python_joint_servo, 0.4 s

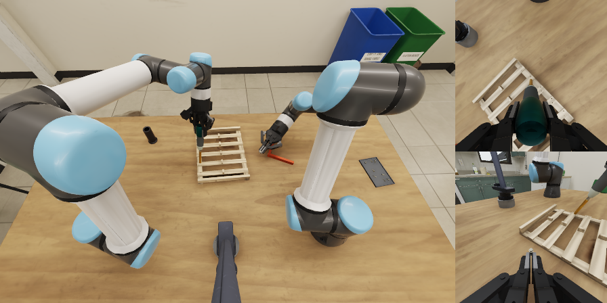R joints -7 27 112 77 56 17, 414 -192 65, -66 65 -39, 70 71 -1, 2. L joints 24 13 95 86 87 -17, 434 96 196, -36 10 -93, 61 77 -15, 37. Camera -91 -2 850, 53 -2 -85, -3 -100 0
right.servo_j([-0.123, 0.477, 1.947, 1.344, 0.976, 0.294])
right.gripper.move(0.002)
left.servo_j([0.414, 0.226, 1.660, 1.509, 1.523, -0.295])
left.gripper.move(0.037)

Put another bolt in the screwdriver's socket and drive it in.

right.gripper.move(0.000)
left.servo_j([0.465, 0.215, 1.582, 1.486, 1.481, -0.168])
left.gripper.move(0.027)
